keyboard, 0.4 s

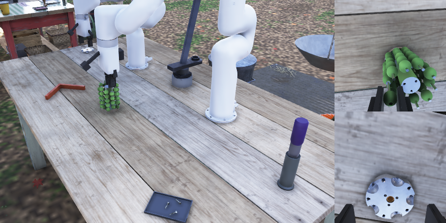R -504 586 1841, 0 100 0, -73 0 68, 85. L -225 500 1098, -4 100 7, -53 -8 84, 16. Camera 644, 0 51 86, 100 0 0

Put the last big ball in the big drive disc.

L> f2 x8
